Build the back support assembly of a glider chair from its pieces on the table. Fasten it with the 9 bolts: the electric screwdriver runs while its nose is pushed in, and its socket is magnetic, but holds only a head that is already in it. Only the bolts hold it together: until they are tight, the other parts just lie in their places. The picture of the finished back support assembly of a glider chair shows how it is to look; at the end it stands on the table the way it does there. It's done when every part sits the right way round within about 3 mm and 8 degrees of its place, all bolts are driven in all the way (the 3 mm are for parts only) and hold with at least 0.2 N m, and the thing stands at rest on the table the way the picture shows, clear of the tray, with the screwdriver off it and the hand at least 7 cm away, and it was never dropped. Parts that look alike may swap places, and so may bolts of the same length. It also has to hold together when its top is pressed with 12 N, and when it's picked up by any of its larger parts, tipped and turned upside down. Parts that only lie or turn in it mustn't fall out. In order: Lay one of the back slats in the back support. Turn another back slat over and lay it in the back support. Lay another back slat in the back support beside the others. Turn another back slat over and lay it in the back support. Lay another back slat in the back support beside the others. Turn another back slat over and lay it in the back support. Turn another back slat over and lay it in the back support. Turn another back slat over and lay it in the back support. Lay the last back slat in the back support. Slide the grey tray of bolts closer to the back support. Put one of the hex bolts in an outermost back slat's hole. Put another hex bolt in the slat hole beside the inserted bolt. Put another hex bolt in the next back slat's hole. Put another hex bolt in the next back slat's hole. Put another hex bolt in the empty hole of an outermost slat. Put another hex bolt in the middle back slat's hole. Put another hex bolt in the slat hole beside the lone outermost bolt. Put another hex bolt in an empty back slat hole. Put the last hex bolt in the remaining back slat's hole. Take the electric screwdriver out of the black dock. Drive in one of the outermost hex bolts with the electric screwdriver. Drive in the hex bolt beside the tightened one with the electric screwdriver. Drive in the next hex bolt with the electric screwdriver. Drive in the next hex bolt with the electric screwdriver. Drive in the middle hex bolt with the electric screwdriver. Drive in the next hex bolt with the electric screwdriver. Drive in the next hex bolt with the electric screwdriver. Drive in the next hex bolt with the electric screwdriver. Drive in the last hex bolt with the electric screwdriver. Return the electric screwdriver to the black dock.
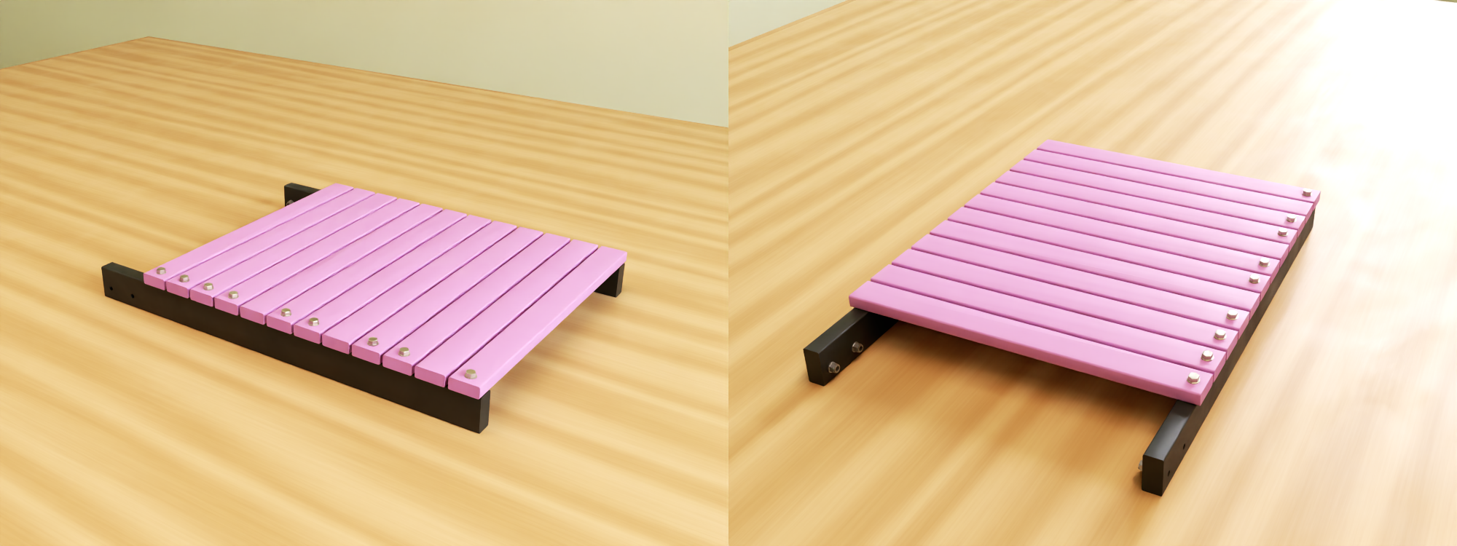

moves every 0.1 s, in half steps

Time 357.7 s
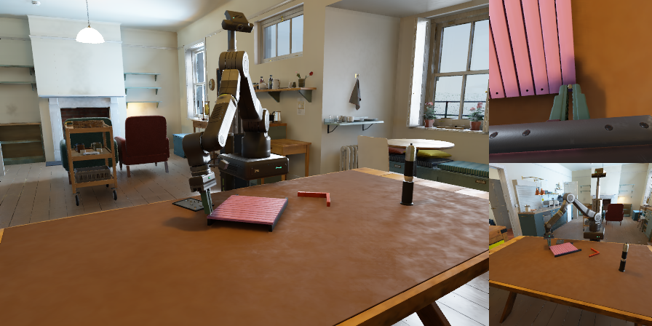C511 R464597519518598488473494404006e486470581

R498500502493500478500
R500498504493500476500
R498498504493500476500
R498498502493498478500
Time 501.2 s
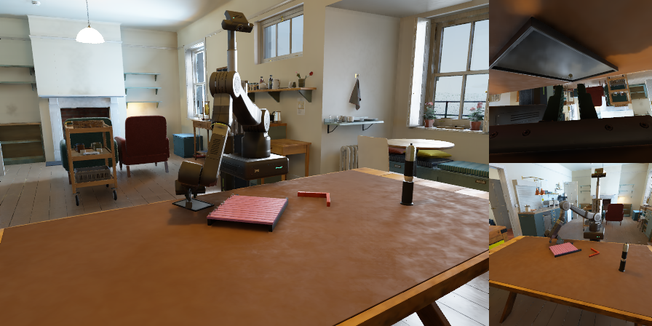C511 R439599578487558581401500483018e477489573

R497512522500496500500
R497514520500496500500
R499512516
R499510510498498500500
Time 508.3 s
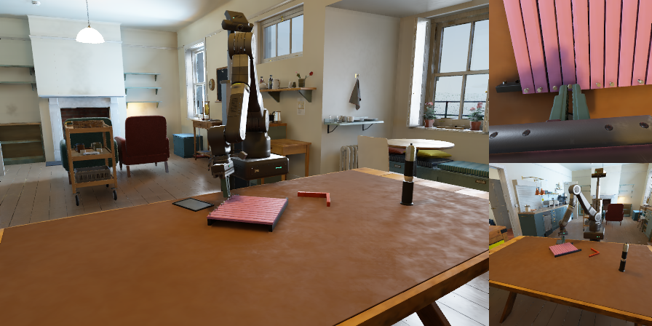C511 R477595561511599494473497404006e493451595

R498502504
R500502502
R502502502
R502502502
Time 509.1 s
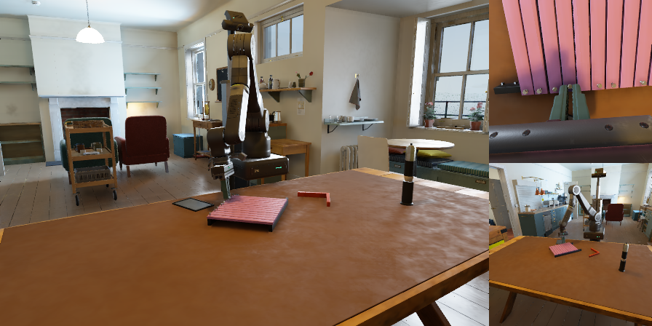C511 R477596561513599493473497404006e493452594

R500500502495500486500
R500500502495500480500
R500500502493500478500
R498500502493500478500
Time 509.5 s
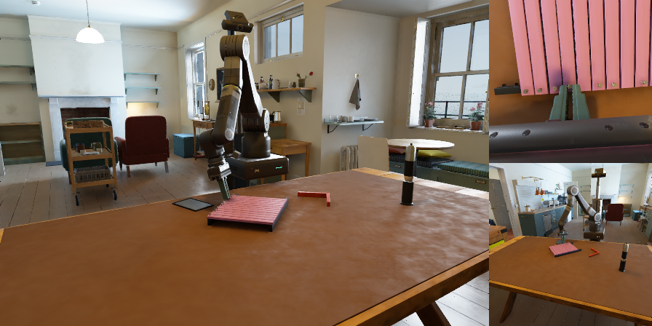C511 R477597562526596489472497404006e486453595

R498500502493500478500
R498502502495500476500
R498502502495500480500
R498500502495500484500
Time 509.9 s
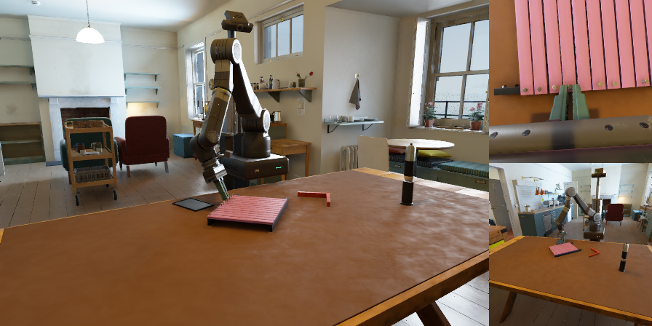C511 R476597562539591486472497404006e478456595

hold
R500500502
R500500502500500500500
hold
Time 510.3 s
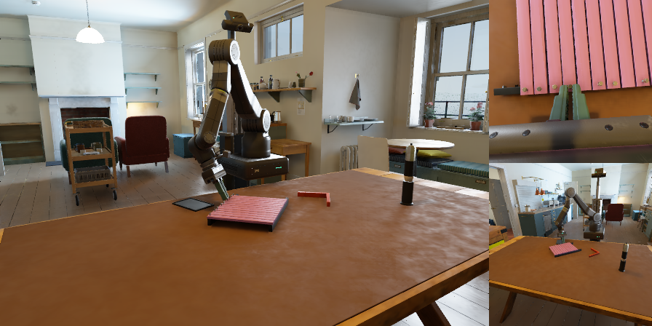C511 R476597562543589485472497404006e476457595

hold
hold
hold
hold
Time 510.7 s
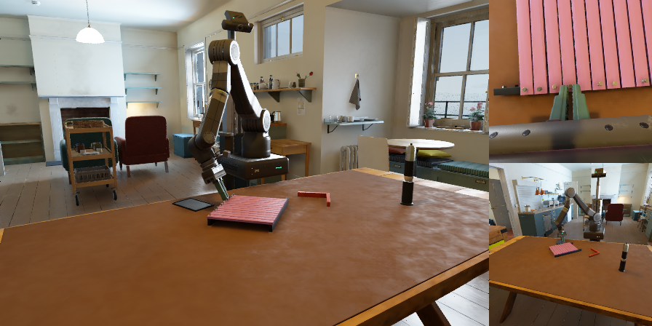C511 R476597562543589485472497404006e476457595

hold
R500498502500500500514
R500498502500500500506
hold
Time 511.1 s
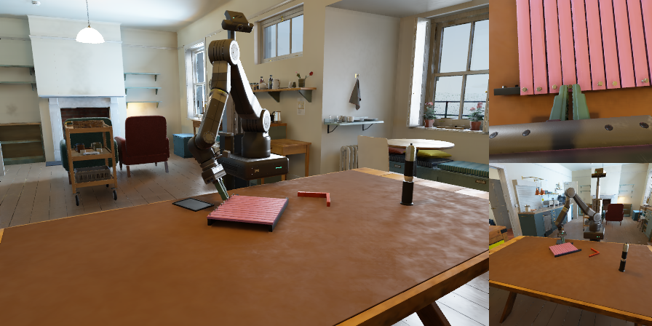C511 R476597562543589485472497404008e476457595

hold
hold
hold
R502500502
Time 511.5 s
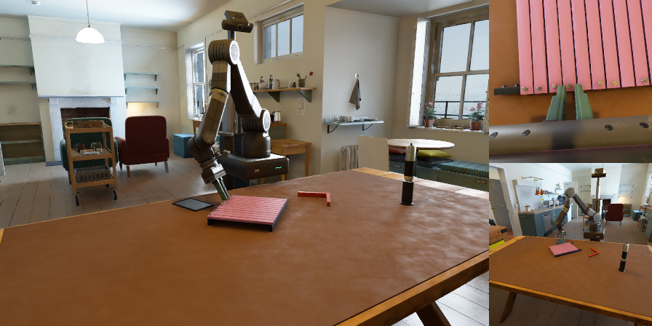C511 R476597562543589485472497404012e476457595

hold
hold
hold
hold
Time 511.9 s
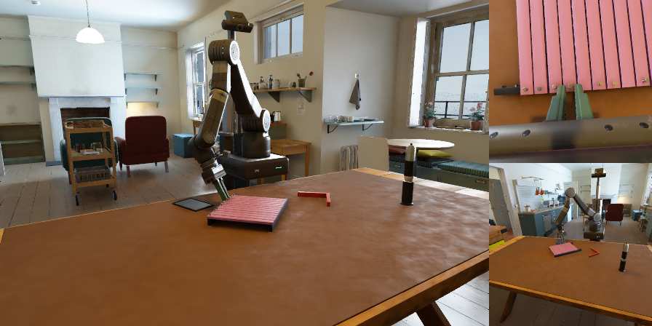C511 R476597562543589485472497404012e476457595

hold
hold
hold
hold
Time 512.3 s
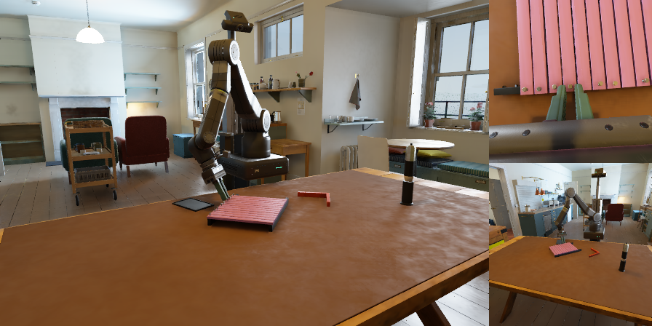C511 R476597562543589485472497404012e476457595

hold
hold
hold
hold
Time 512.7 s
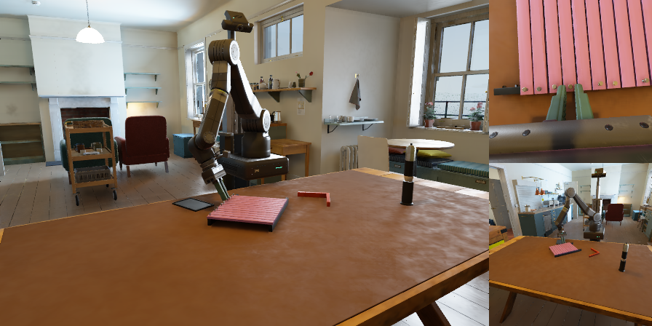C511 R476597562543589485472497404012e476457595

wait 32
R502492502
R504480502
R506464498500500504540
R509448491503500514540
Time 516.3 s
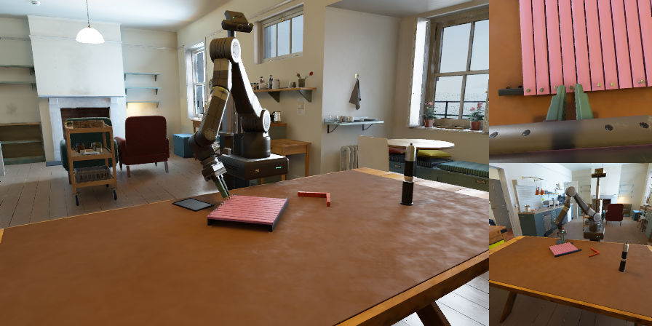C511 R476594562542590485472497404012e478454597

R519436483507500524540
R530428472512500533540
R538426466512502539540
R544428461513502541540
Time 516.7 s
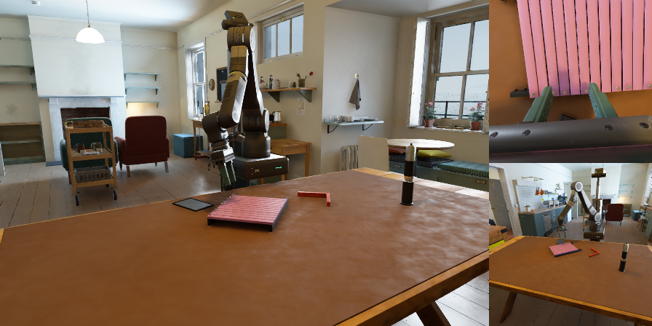C511 R482579556521597492472498404063e495443605

R546430461515500543538
R543432457515500545500
R543434455515502545500
R542436459515502545500
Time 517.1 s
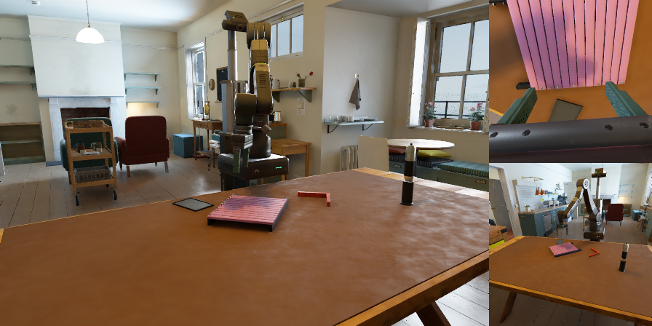C511 R492564546489599502472499404101e512440608

R536442464513502541500
R528452470510502533500
R523464479507500524500
R515474487505500514500
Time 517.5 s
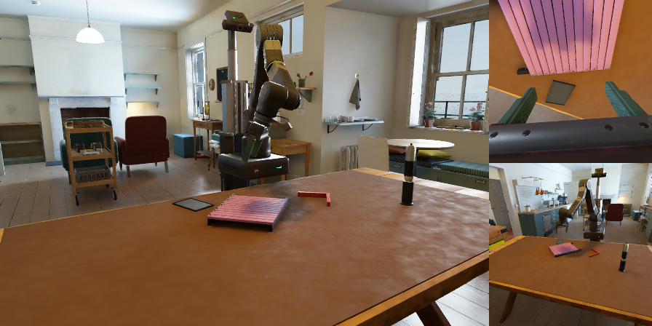C511 R499554539464593510472499404101e521442606

R510482495504500508500
R504492500
hold
hold
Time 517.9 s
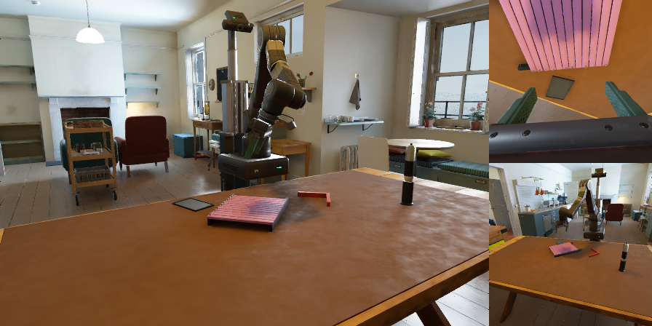C511 R500551538461591512472500404101e523443605

hold
hold
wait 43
R508498504498502500462
R522496507496508500500
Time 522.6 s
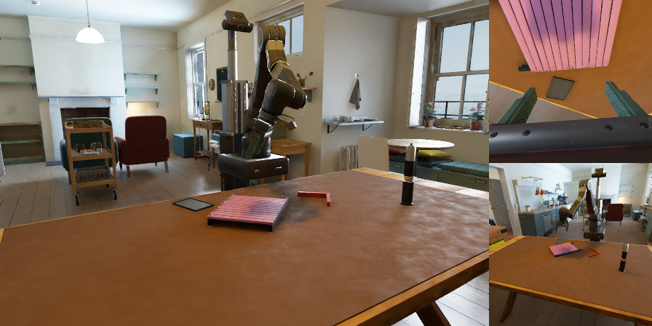C511 R501551538461592511470499405101e523443605

R543492511492516500500
R565492516488524499500
R585490519484532497500
R597488520482542497500
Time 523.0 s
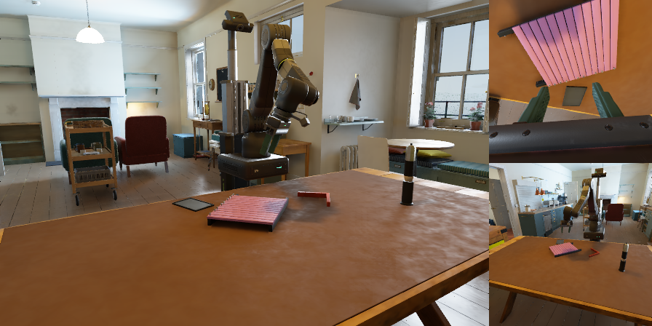C511 R516550542465593510452491413063e528441609

R604488522482548497500
R606492524480552497500
R606492524480552495500
R606490524480554495500
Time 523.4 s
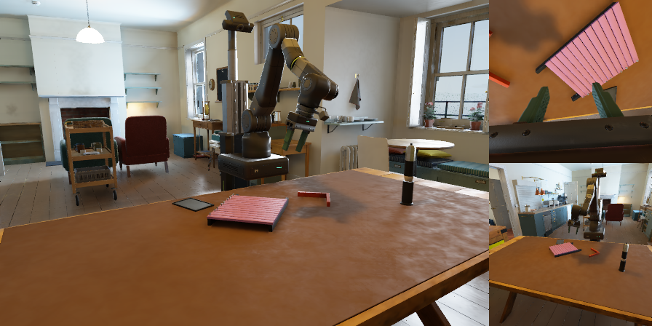C511 R539548546470595508423481439063e536440614

R606488524482556495500
R608488524482556495500
R608490524482556495500
R608490522484558493500
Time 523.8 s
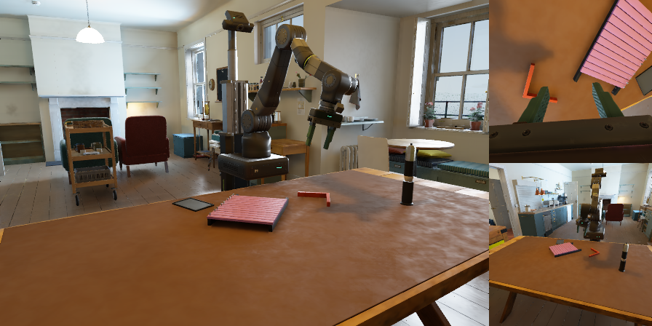C511 R562546551476597506405478479063e544440618

R606490522486558493500
R606488522486558493500
R606488524486558493500
R604488524488558493500
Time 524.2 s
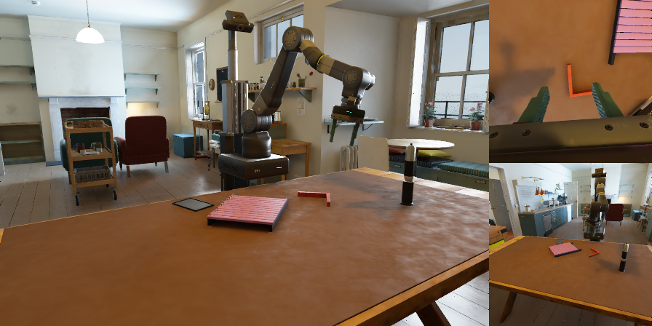C511 R585544556483599504404483524063e551441622

R602488524488558493500
R602488524490558493500
R604490524490558493500
R606490522491558491500
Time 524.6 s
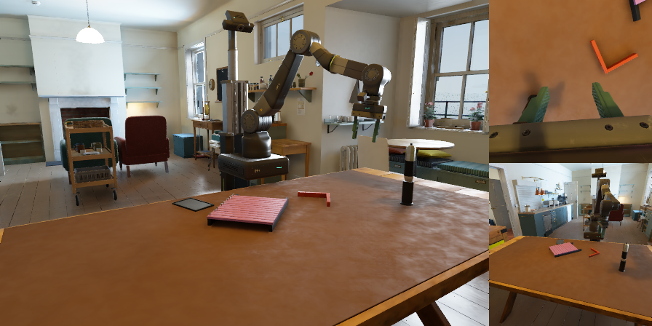C511 R608542560490599502423491563063e560445624

R605488520491556491500
R601488518494556492500
R599488520496554492500
R599488520495548490500
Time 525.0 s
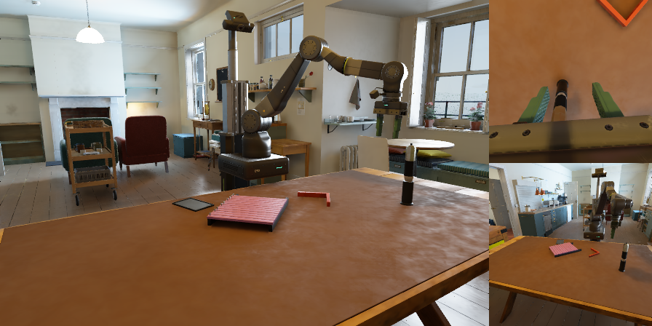C511 R631539564496600501454498589063e570450626

R589488519496542492500
R573488516498534494500
R553490513498524496500
R535494508498514496500
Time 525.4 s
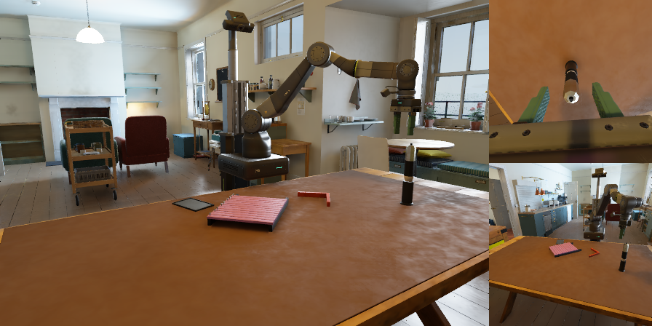C511 R646537568499600499474501597063e577457627

R518496505500508496500
hold
hold
R496498500500500500500
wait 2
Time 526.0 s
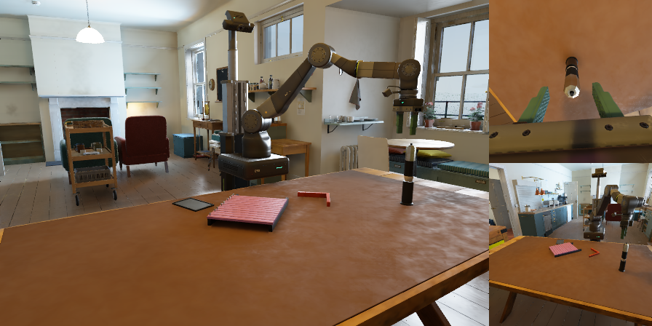C511 R647537568501600499477501597063e579458627

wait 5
R504500502500504500500
R514504505500510500500
R522510507500520500500
R526514504500534500500
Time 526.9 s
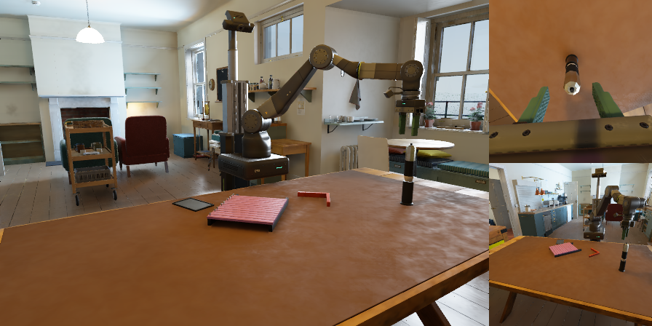C511 R650538568500600499485501599063e581460627

R522522505500538500500
R514530505500532500500
R506538504500520498500
R500548502
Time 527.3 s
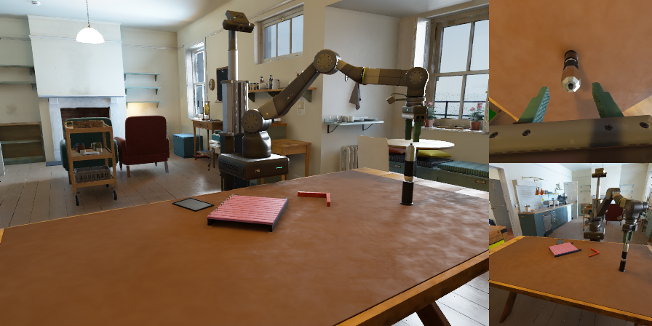C511 R654545569500600499508501600063e585464627

R498556502
R498560502
R496556502
R496552502
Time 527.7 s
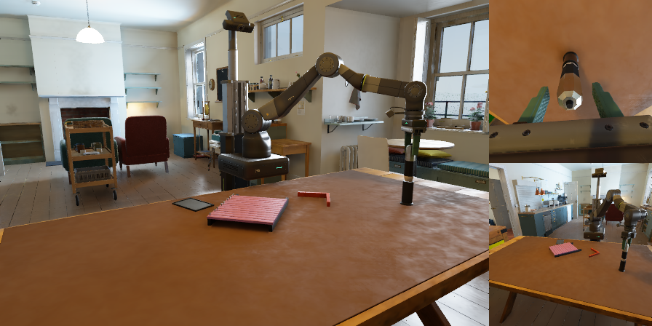C511 R655558569500600499508501600063e587468626

R496544500
R496534500
R496518500500500500474
hold
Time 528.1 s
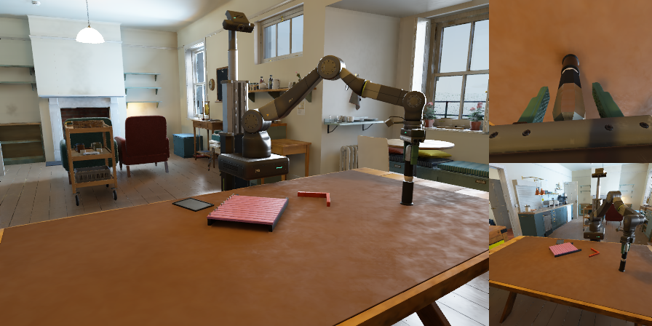C511 R654566570500600499508501600063e588471625

hold
hold
hold
hold
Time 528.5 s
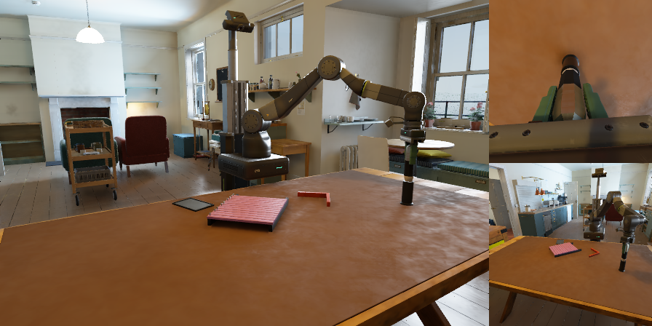C511 R654566570500600499508501600037e588471625

R498498500500500500464
hold
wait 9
R496492502
R496476502
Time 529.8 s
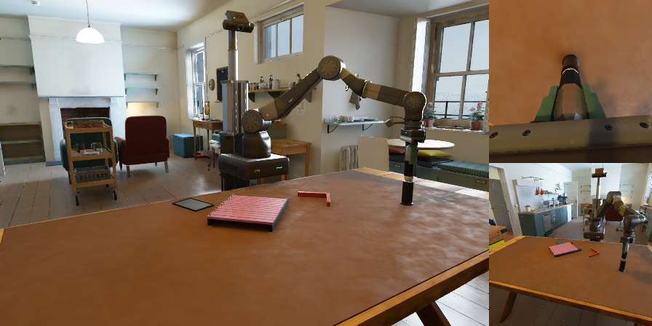C511 R654566569500600499508501600033e588471625

R496452502
R496428502
R498416500
R498412502
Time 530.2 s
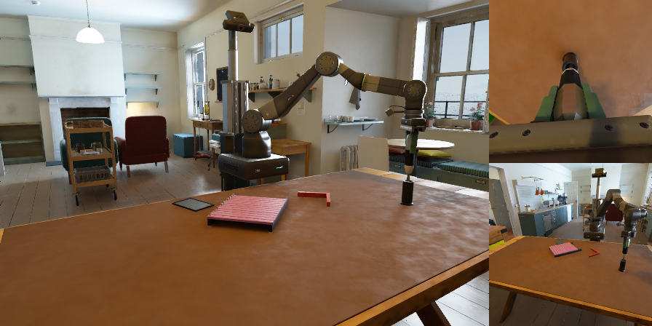C511 R654553570500600499508501600033e586466626

R496416502
R496422500
R496436500
R498456500
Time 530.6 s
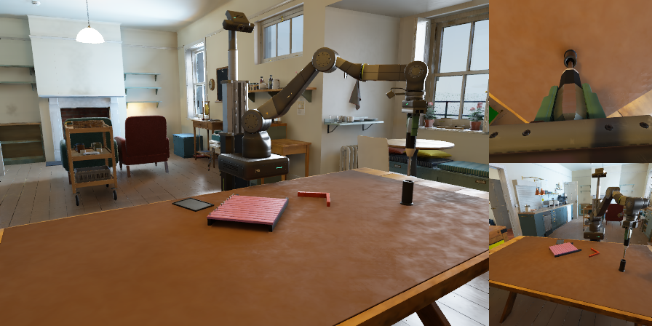C511 R654537570500600499508501600033e583462628

R498474500
hold
hold
hold
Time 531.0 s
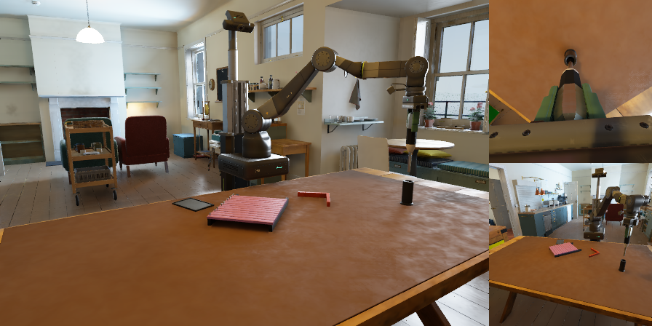C511 R654535570500600499508501600033e583462628

hold
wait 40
R496494500498494500500
R494492500498484500500
R480490503500472498500
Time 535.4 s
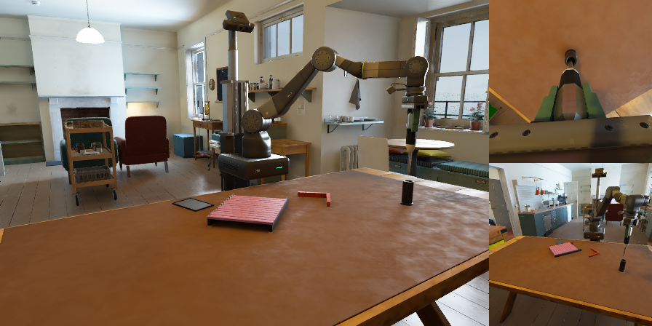C511 R654535570500600499505501600033e582461628

R460490502500458498500
R432494502500446500500
R408502504500438502500
R394504506500440500500
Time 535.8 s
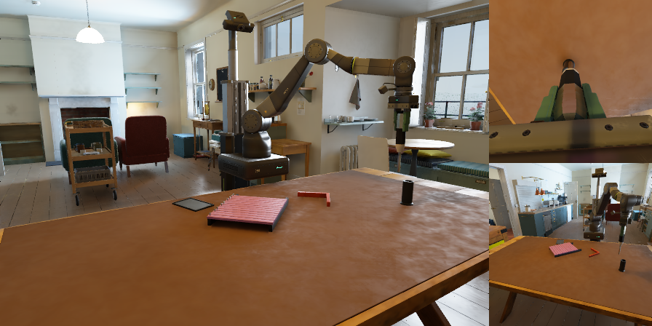C511 R641535570501600498465502594033e573451630

R386502509500444500500
R386500509500448502500
R386502505500452502500
R388504503502454500500
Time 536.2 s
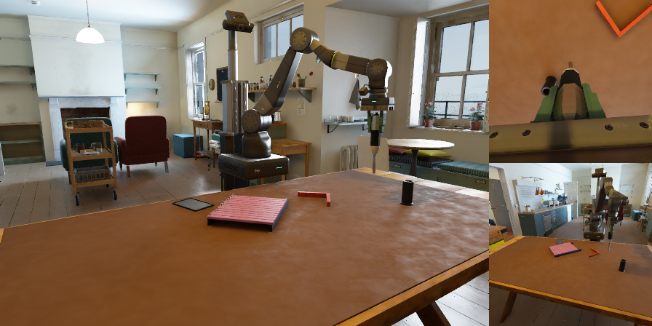C511 R617536571501600498432502573033e558440633

R388506503502456500500
R390504505500458502500
R390502505500458502500
R390502505500458500500
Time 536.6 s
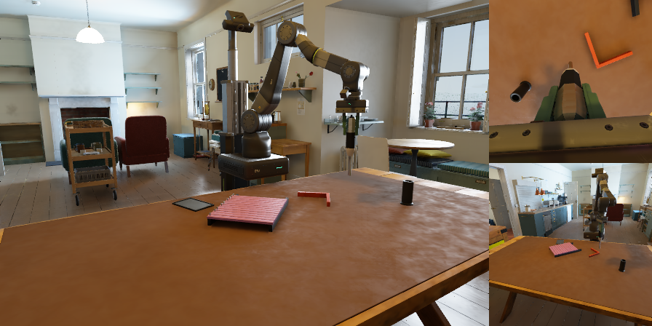C511 R594538572501600499412501548033e545433636

R390504505500458500500
R390504505500460502500
R392504505500460502500
R392506507500460500500
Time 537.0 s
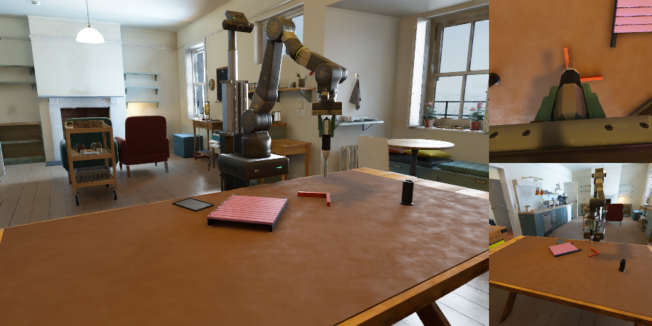C511 R570540573501600500402501519033e534428639

R390506507500460500500
R388506507498460502500
R388506507498458502500
R388506509500458502500
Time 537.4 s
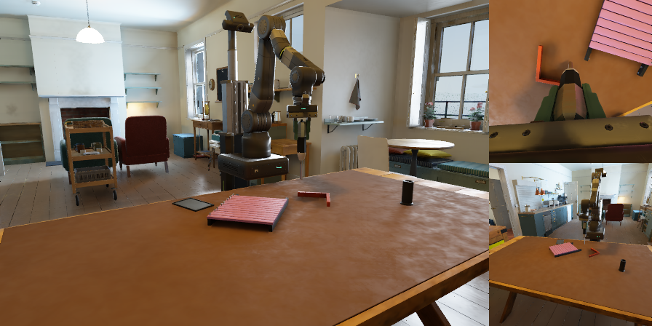C511 R547542574501600499401501489033e524425643

R390506509500458500500
R392508509500456502500
R392506509500456502500
R392508507500454502500
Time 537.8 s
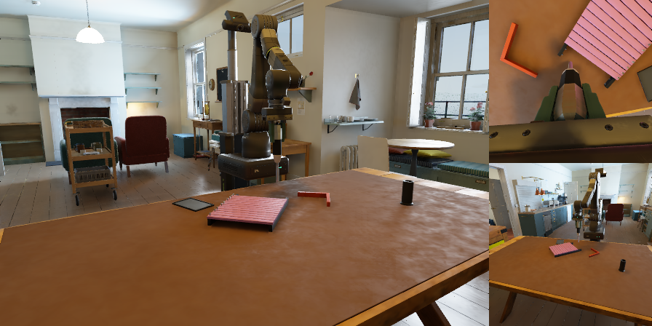C511 R523544575501600500409501458033e517424644

R392508505500452500500
R392510503500448502500
R392510503500444502500
R402512504500442502500
